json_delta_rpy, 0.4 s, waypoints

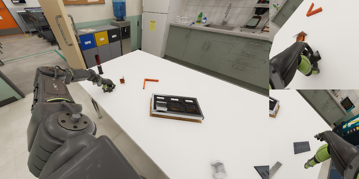R 483 -326 263, 1 0 -100, 98 18 1, 96, tips 15 -12 123, 21 106 124, 4 106 125, -13 107 122, -28 104 102. L 378 657 -4, 0 0 -100, -99 15 0, 19, tips 16 -24 107, 17 -71 107, 6 -45 63, -10 -42 56, -22 -42 51. Base. Head 45 42. Camera 80 60 583, 52 53 -67, 71 -71 0

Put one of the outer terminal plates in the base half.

{"right": {"position": {"x": 0.4, "y": 0.7, "z": 0.0}, "rotation": {"roll": -0.1, "pitch": 0.0, "yaw": 0.0}, "thumb": {"thumb_x": -0.1, "thumb_y": 0.1, "thumb_z": 0.0}, "middle": {"middle_x": 0.0, "middle_y": -0.1, "middle_z": 0.0}, "ring": {"ring_x": 0.0, "ring_y": -0.1, "ring_z": 0.0}, "little": {"little_x": 0.0, "little_y": -0.1, "little_z": 0.0}}, "left": {"position": {"x": 3.3, "y": -11.7, "z": 17.1}, "rotation": {"roll": 0.2, "pitch": -0.2, "yaw": 1.0}, "grip": 0.04, "thumb": {"thumb_x": 1.1, "thumb_y": -14.8, "thumb_z": -5.3}, "index": {"index_x": 3.0, "index_y": 15.0, "index_z": -5.8}, "middle": {"middle_x": 0.0, "middle_y": -0.1, "middle_z": 0.0}, "ring": {"ring_x": -0.2, "ring_y": -0.1, "ring_z": -0.2}, "little": {"little_x": 0.4, "little_y": 0.0, "little_z": -0.1}}, "base": {"forward": 0.1, "left": 0.0, "turn_left": 0.0}, "head": {"pan": -0.1, "tilt": 0.0}}
